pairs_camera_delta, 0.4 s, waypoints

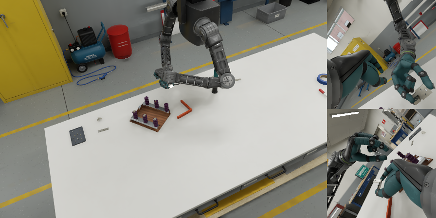R 48 -165 1792, 55 57 -61, -83 45 -33, 18, tips 15 23 124, 15 68 125, 7 45 63, -10 43 56. L -33 -214 1780, -26 43 87, 40 86 -31, 8, tips 15 -30 125, 15 -63 125, 6 -43 75, -10 -40 66. Base. Camera 1340, -8 -69 -71

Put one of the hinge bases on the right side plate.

R: position x=-66 y=-20 z=+35 rotation rx=-5.0 ry=+15.5 rz=+1.1 grip=-15 thumb thumb_x=+1 thumb_y=+11 thumb_z=-3 index index_x=+1 index_y=-10 index_z=-2 middle middle_x=+0 middle_y=-1 middle_z=+1 ring ring_x=+0 ring_y=-1 ring_z=+0 | L: position x=+0 y=+0 z=+0 rotation rx=+0.1 ry=+0.0 rz=-0.1 grip=+1 thumb thumb_x=+0 thumb_y=+0 thumb_z=+0 index index_x=-1 index_y=+0 index_z=+1 middle middle_x=+0 middle_y=+0 middle_z=+0 ring ring_x=+0 ring_y=+0 ring_z=+0
